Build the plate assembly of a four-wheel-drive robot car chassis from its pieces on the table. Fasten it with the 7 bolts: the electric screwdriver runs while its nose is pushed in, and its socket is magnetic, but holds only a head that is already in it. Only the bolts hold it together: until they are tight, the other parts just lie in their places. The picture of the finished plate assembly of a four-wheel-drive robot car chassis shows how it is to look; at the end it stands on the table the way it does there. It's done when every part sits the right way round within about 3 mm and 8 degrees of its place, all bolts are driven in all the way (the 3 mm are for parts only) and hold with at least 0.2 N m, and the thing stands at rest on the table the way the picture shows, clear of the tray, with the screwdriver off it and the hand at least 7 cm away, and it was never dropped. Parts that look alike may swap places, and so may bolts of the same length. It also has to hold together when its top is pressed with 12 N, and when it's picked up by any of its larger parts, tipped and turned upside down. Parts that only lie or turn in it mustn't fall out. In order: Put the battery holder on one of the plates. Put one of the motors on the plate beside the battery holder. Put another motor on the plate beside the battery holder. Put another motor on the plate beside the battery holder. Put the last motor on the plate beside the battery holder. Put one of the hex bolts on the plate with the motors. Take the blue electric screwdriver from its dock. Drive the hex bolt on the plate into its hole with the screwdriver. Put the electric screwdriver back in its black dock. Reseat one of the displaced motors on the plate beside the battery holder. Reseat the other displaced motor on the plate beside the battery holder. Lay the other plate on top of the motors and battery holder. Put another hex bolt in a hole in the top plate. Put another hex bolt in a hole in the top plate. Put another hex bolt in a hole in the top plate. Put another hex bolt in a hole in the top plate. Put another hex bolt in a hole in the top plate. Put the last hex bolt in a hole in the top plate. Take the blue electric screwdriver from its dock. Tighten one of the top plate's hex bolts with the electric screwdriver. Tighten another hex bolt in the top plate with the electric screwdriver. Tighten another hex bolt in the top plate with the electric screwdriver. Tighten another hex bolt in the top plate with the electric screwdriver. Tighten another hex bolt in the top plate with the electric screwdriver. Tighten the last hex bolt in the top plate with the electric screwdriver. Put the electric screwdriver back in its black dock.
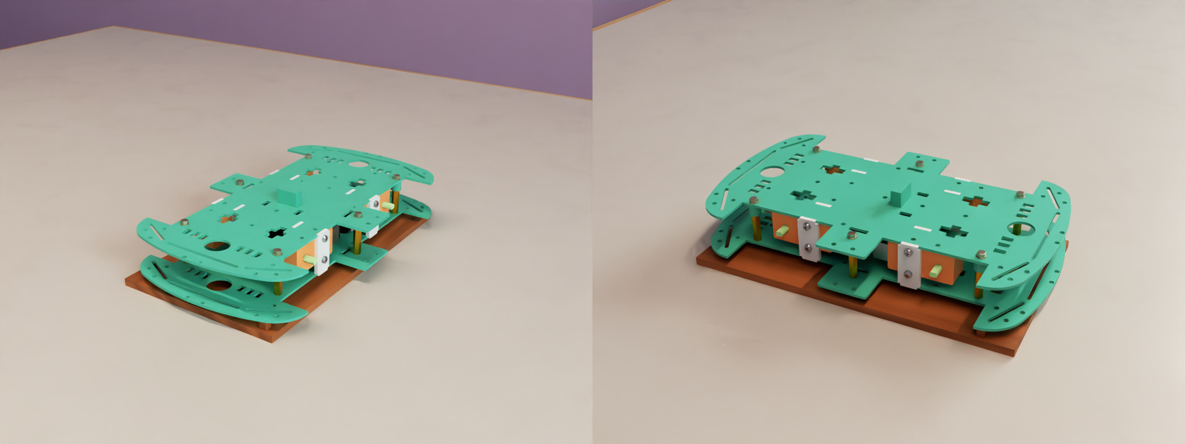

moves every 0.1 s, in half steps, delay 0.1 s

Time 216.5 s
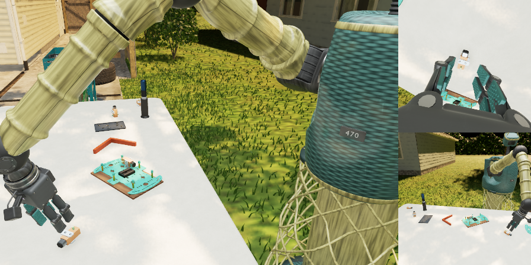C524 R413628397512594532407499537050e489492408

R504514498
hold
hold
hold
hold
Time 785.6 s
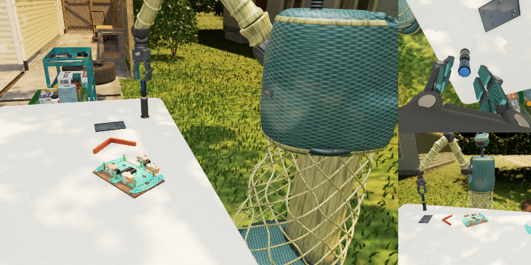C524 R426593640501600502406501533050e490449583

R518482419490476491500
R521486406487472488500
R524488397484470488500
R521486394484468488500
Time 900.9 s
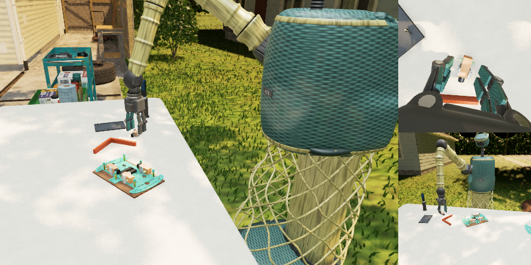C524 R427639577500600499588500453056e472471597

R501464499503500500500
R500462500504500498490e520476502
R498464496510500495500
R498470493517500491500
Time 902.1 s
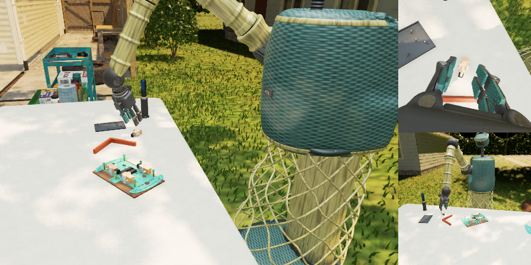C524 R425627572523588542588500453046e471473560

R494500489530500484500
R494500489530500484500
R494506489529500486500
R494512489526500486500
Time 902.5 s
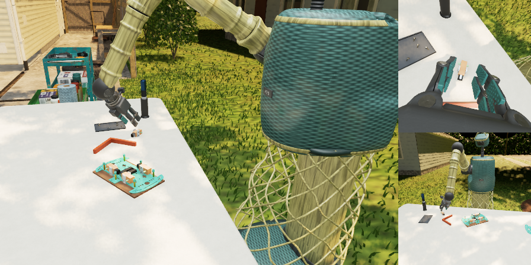C524 R423628570532574560588500453046e468483544

R495520490521500489500
R497524494514500494500
R501524499
R503520500
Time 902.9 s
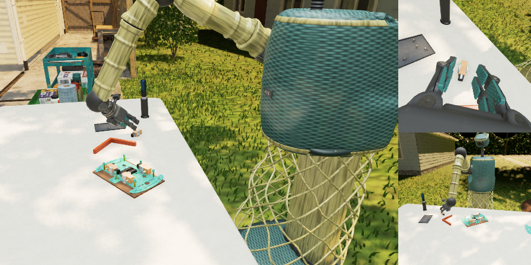C524 R422632568536565567588500452046e465493537

R500512500
hold
hold
hold
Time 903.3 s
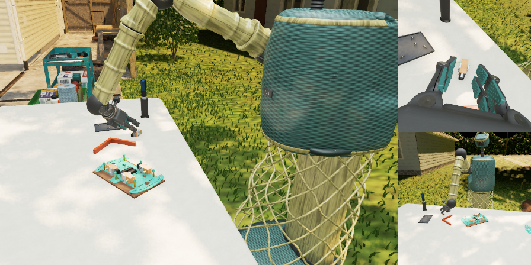C524 R422634568536565567588500453046e465494537

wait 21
R501504501501500499500
R503508506
R506516511
R511522515
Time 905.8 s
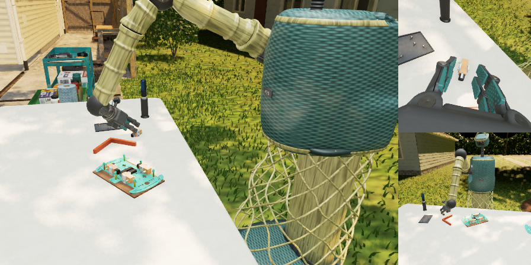C524 R423636570536564567588500453046e464496537

R512526516e489514509
R511528518500498500500
R508522515
R506514511
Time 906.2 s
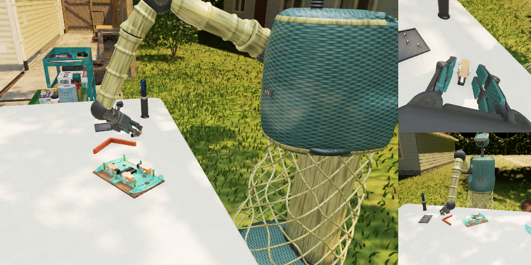C524 R425641573536564568588500453046e462499538

R503506506
R503504503
hold
R500500500
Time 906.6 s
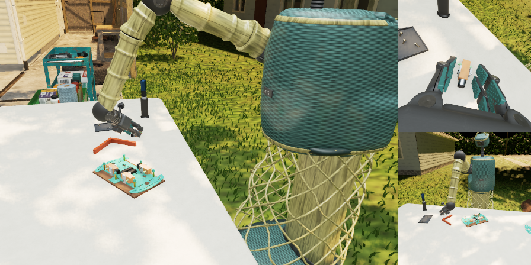C524 R425642574536564568588500453046e462499539

hold
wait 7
R500500500500500500468
hold
hold
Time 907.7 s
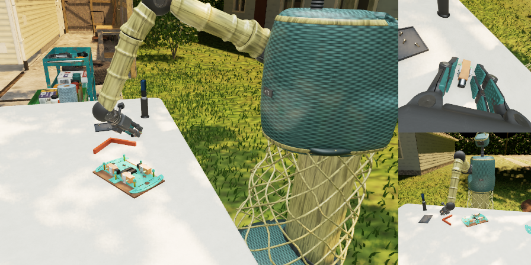C524 R425642574536564568588500453024e462499539

hold
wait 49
R501496499
R503492500
R501482501
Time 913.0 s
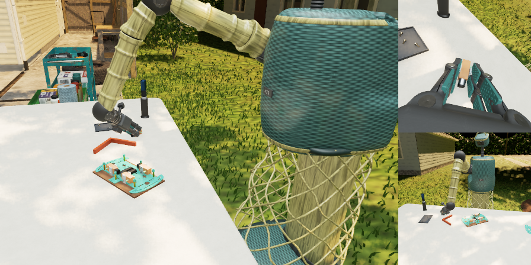C524 R426642574536564568588500453024e462499539

R500466500499500499500
R497458497496498496500
R497458500490494491500
R499468501485490487500
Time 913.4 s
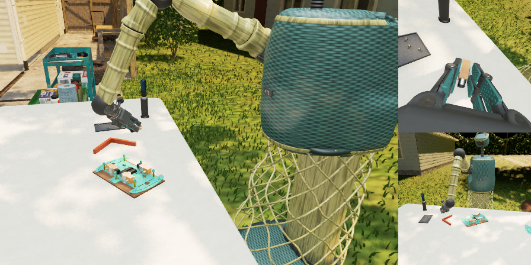C524 R425634574537566566589495455024e464492542

R499480501479488481500
R499490501476486478500
R499496501475484480500
R500498503475484480500
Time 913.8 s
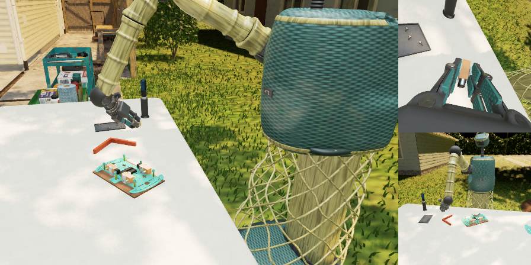C524 R425631574540571559591475468024e463488555

R500496503475484480500
R499496504474484481500
R500496503474484481500
R500496503474484481500
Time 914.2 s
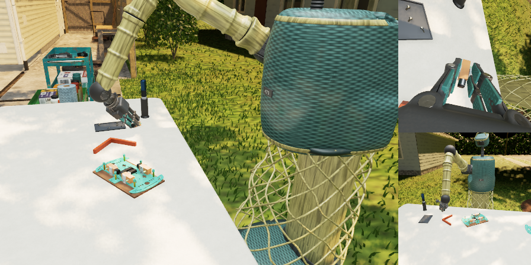C524 R425631575544575550589458486024e461486569

R499498501472482483500
R497498503471482484500e496508575
R497500503472484486500
R497500503474482484500
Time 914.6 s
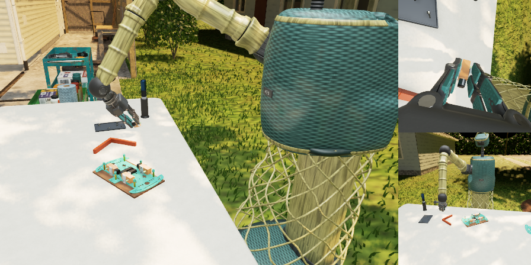C524 R424631576547579540584446507024e461488584

R499500501472482486500
R500500500472482486500
R499500501471482487500
R499500501471482487500
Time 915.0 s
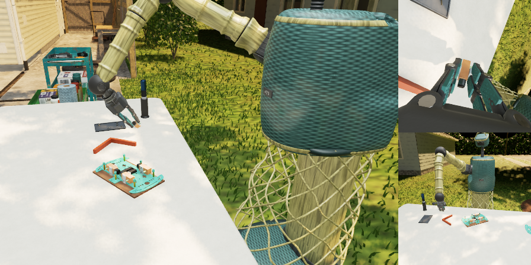C524 R424631576550581530575442530024e461491597

R497500503471482487500
R497500503471482490500
R499500501471480490500
R499498501471480490500
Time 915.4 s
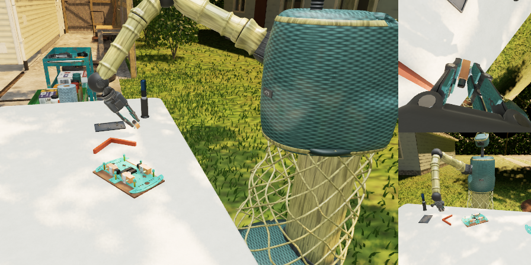C524 R423631577554582520565445553024e461495609

R497498500471482490500
R496500502470482491500
R499500501469480493500
R499498501469482493500
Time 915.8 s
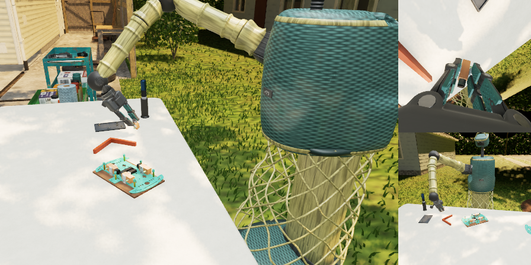C524 R422631577557582509552456573024e462500620

R499498501470482494500
R499500501470482494500
R499500501470482494500
R497500500469482496500
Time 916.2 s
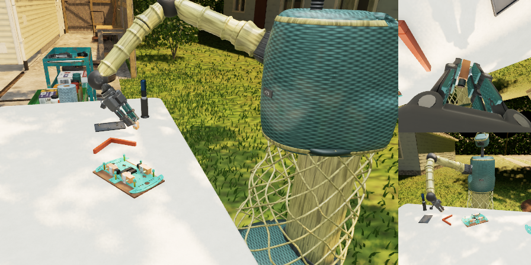C524 R422631577560580499539472588024e464506629

R499500501467482497500
R499502504470482497500
R499508501472484498500
R500518500477486498500
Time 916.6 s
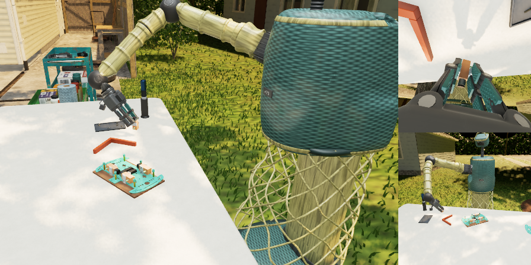C524 R421632578562578489526492596024e465513637

R503526500483490498500
R504530498490494499500
R504526498e496524507
R504520498
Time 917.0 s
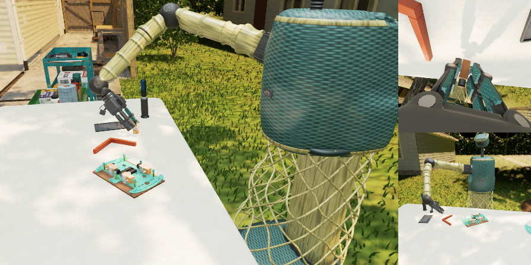C524 R422638578563576486521500598024e464519638

R504510498
R503504497
hold
hold
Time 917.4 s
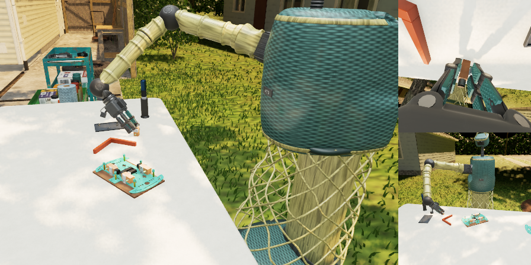C524 R422639578563576486521500598024e464520639

R500498500
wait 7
R501500499
R503502500
R504502498
R504500498
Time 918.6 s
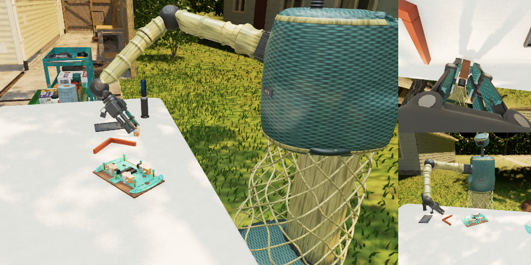C524 R422640578563576486521500598024e464520639

R504500498
hold
hold
hold
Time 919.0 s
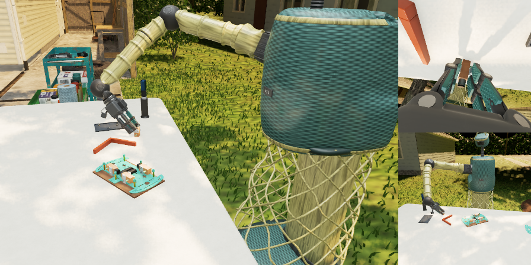C524 R423640578563576486521500598024e464520639

hold
hold
hold
hold
hold
hold
R501500499
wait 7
R501500499500500500515
R501500499500500500503
R501500499500500500506
hold
hold
hold
hold
hold
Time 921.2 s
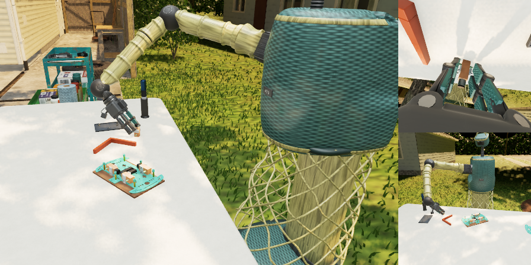C524 R423640578563576486521500598030e464520639

R499498499500500500503
hold
R501500499500500500503
hold
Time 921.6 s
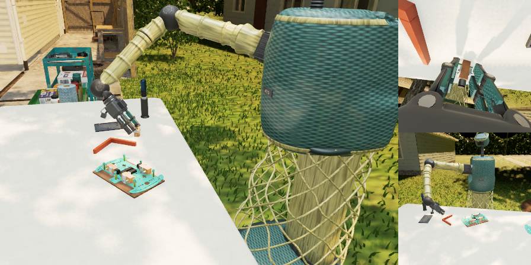C524 R423640578563576486521500598036e464520638

R501498499500500500519
hold
hold
hold
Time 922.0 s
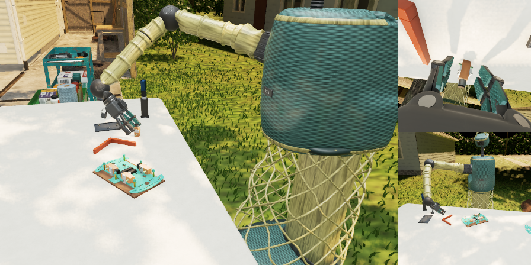C524 R423640578563576486521500598056e464520638

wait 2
R501498501500500503500
R501498501500500506500
R504496498502500513500
R506494497504500520500
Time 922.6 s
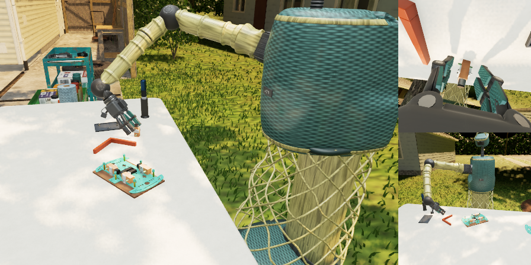C524 R423640578561578486521501598056e465519640

R508492497507500528500
R510492498507500534500
R508490497509500535500
R507490498509502535500
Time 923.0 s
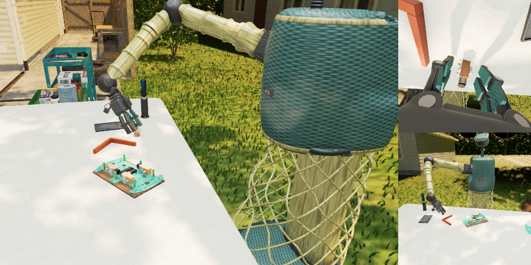C524 R425639577543590490521501598056e470509644

R508492497507500536500
R510492498507500536500
R510490498509500535500
R508492497510500536500
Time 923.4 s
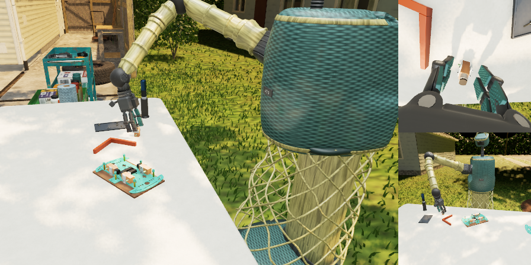C524 R426637577518598495522501598056e475497644

R507496498509500538500
R506500497509500538500e506430437
R507502498509500535500
R507504498507500531500
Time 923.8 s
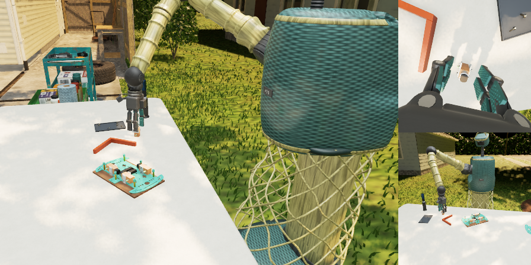C524 R427637577490600502522500598056e477482632

R507504498507500528500
R508508500508500529500e493506496
R507508498509500532500
R506506500506500535500
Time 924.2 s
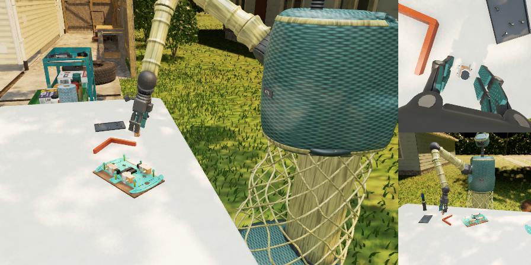C524 R429638577469595507521499598056e475482628

R504504498507500536500
R503504497509500538500
R503504497509500538500
R506506497507500539500
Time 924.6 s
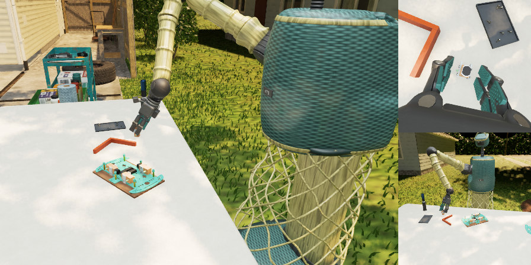C524 R430639576448585512521500598056e473490635

R507506498507500539500e470566500
R507506498509500538500
R506506500509500535500
R506504497505500527500e460518425
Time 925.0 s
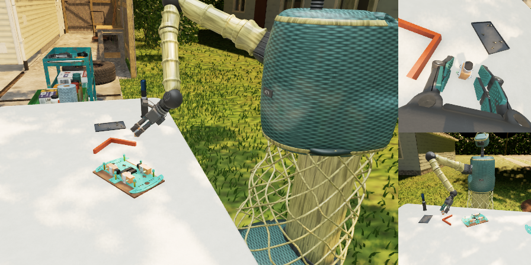C524 R431641576425565516521500598056e466505633

R504502498504502517500e459474373
R501498499505502513500e465458352
R501500501506502511500e474472365
R503500503503502511500e480484382
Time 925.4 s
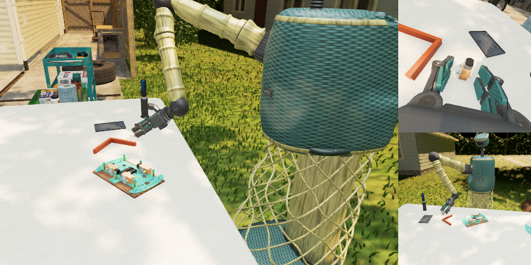C524 R432641575418554518521500598056e458499606

R501500501503502511500e485498410
R501500499505500510500e487508440
R503502500505500513500e484520437
R504504501505502521500e480536427
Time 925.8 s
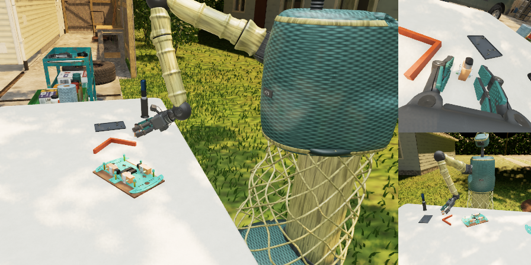C524 R432641575414547519521500598056e455500590

R504504498505502521500e480544436
R503502497505500515500e486532450
R501498499502500510500e493516464
hold
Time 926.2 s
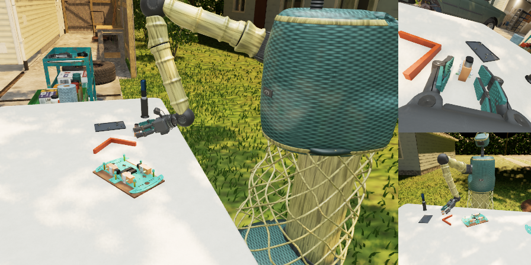C524 R433642575409536520521500598056e452507579

R500500500
hold
hold
hold
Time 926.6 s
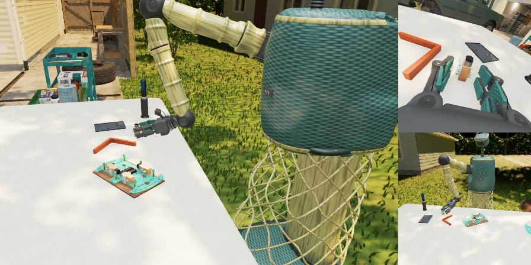C524 R433642575408535520522500598056e452508579

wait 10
R500498500500500500460
R500498500500500500460
R500500500500500500460
hold
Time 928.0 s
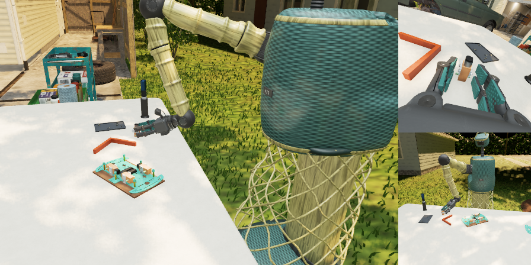C524 R433642575408535520522500598025e452507579

hold
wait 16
R500498500
R499494499
R499486499
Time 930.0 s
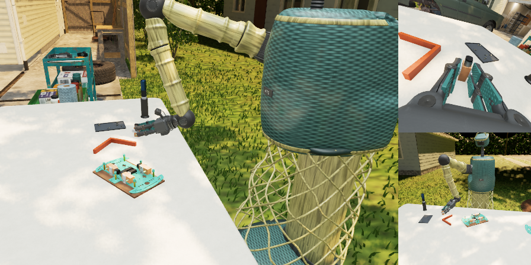C524 R433642575408535520522500598025e452507579

R500470500
R501452501
R501432499e529430513
R501420496
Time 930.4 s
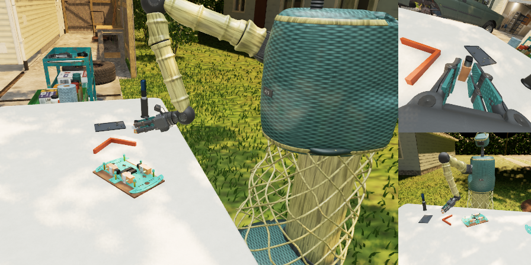C524 R433634576408535520521500598025e456496580

R498410493e546404515
R497408494
R499418499
R501434501e547432516
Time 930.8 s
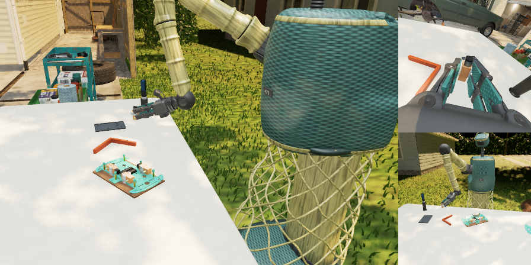C524 R433615575408535520521500598025e467476583

R503454503
R500472503
R500488500
hold
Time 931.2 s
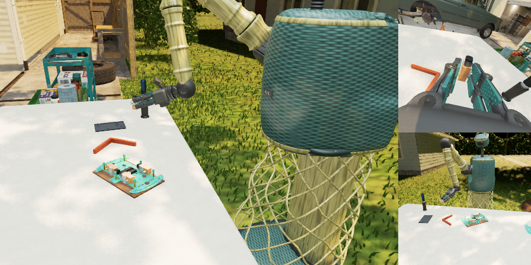C524 R433607575408535520522500598025e472469585

hold
hold
R500498500
hold
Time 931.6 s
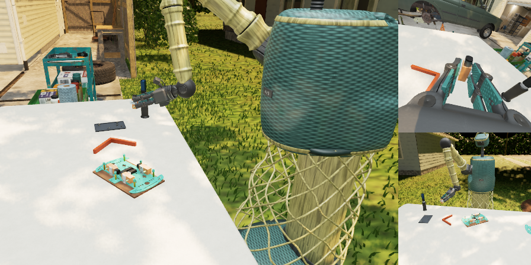C524 R433607575408535520522500598025e472469585

hold
R500500500500502500500
hold
R499500499500504497500e502496489
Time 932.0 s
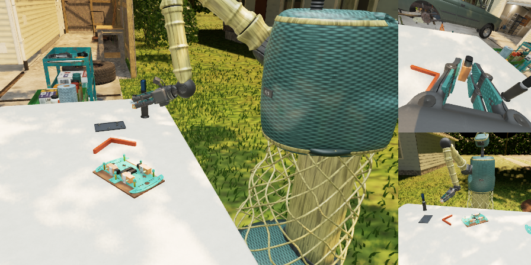C524 R433607575409535521523500597025e472469585

R496500499500504497500
R496498499500506497500e505492483
R497500500500508497500e509490478
R497500500498508496500e510488477
